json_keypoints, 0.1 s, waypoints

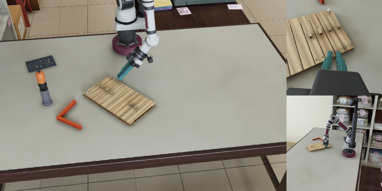R 325 -62 50, 13 -66 -74, -98 -21 3, 10. Camera 1654 -99 1130, -73 8 -67, 12 99 -1
{"arm": {"points": [309.6, 17.9, 138.0, 339.5, -58.6, 49.2, 310.1, -65.0, 50.0]}}

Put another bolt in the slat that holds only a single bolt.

{"arm": {"points": [300.0, -20.9, 162.7, 314.6, -97.2, 69.8, 285.0, -108.0, 79.9]}}
